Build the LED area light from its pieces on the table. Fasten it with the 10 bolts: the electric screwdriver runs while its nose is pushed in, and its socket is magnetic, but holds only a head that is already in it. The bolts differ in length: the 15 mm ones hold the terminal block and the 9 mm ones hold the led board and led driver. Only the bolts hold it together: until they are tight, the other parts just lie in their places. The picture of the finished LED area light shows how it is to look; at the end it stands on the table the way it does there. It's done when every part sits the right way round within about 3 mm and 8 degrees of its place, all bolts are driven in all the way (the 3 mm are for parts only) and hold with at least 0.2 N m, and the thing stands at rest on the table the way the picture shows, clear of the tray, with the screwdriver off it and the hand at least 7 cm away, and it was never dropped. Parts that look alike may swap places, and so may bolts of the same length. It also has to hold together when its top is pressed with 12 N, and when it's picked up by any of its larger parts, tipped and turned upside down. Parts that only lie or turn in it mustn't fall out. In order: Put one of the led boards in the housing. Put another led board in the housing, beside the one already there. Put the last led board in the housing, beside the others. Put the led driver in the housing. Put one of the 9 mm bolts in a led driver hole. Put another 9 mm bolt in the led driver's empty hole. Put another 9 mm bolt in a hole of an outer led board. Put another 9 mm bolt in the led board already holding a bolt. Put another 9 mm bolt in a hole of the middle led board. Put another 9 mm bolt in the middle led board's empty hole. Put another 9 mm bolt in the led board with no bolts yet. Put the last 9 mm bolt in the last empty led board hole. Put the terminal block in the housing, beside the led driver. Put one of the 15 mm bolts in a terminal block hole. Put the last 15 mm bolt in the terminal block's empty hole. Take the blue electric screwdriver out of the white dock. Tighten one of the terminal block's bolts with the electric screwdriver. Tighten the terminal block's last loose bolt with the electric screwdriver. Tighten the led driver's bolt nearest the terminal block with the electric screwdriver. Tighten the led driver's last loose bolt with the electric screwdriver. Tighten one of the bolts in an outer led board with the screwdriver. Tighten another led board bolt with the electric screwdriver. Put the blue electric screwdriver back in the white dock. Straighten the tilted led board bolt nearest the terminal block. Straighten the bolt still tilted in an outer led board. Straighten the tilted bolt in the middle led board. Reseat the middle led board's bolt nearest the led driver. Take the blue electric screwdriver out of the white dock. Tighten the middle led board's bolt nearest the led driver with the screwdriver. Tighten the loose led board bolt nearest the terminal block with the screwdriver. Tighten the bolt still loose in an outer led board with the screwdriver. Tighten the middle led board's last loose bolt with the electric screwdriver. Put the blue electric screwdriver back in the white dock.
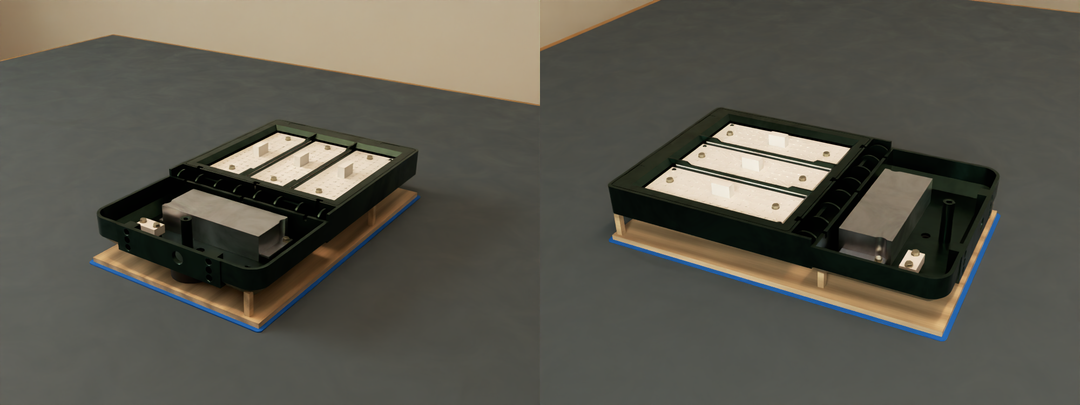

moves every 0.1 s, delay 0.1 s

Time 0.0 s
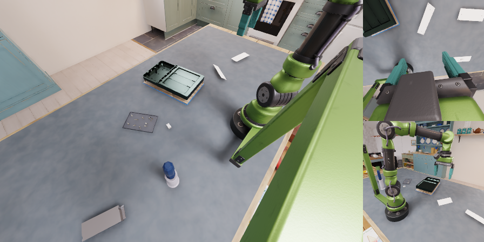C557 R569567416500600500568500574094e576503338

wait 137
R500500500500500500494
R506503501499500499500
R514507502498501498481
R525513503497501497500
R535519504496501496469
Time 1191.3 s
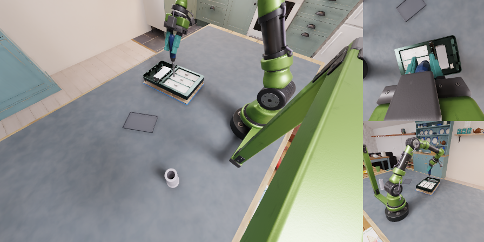C557 R485584406469587461421499561033e547517367

hold
hold
R500504500
hold
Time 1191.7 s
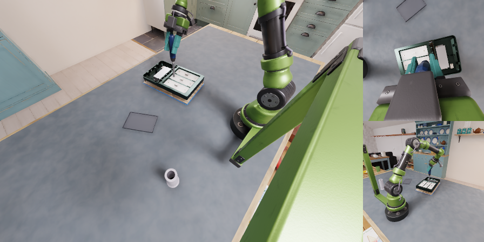C557 R485584406469587461421499561033e547517367

hold
hold
R500504500
hold
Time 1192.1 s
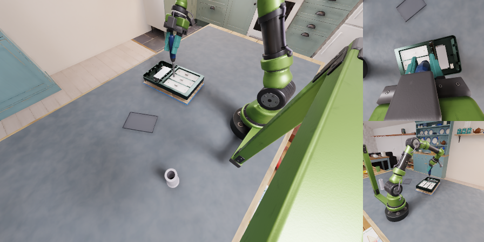C557 R485584406469587461421499561033e547517367

hold
R501504500
R501505500
hold
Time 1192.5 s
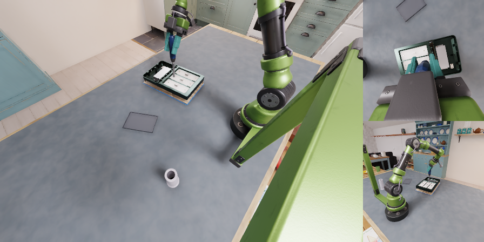C557 R485584406469587461421499561033e547517367

hold
R500504500
hold
R500505500
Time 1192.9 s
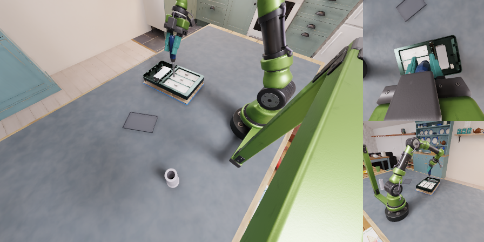C557 R485585406469587461421499561033e547517367

R499505500
hold
hold
hold
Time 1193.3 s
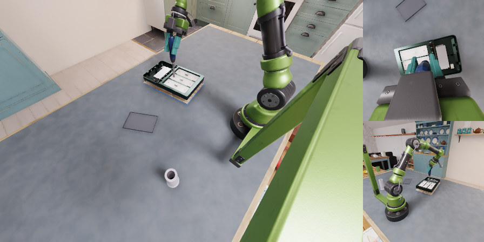C557 R485585406470587461421500561033e547517367

hold
hold
hold
hold
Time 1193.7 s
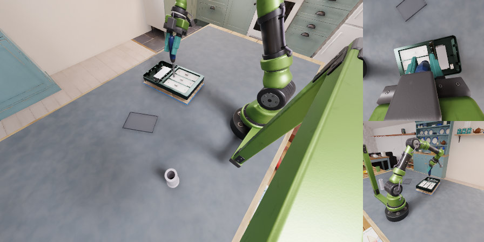C557 R485585406469587461420499561033e547517367

hold
hold
hold
hold
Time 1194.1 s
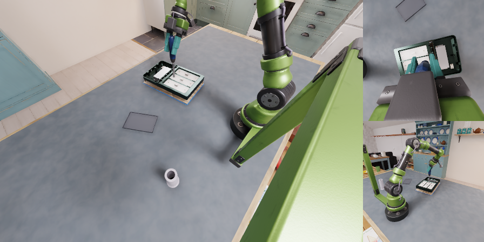C557 R485585406469587461421499561033e547517367

hold
hold
hold
hold
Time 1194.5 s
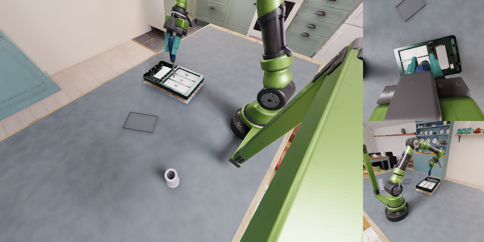C557 R485585406469587461421499561033e547517367

hold
hold
hold
hold
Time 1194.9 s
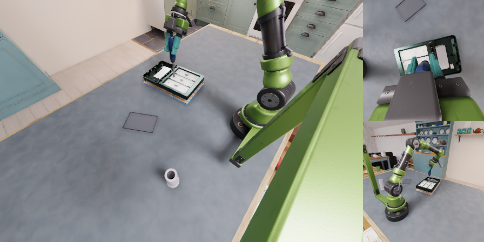C557 R485585406469587461421499561033e547517367

hold
hold
hold
hold
